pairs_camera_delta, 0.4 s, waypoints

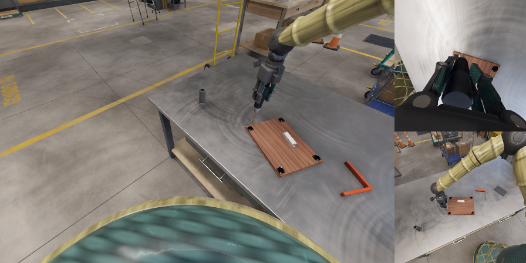R 290 -160 726, 0 64 77, 95 -25 21, 35. Camera 663, 0 -64 -77

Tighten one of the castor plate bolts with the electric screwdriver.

position x=+1 y=+3 z=-3 rotation rx=-1.0 ry=-0.4 rz=+0.3 grip=-35
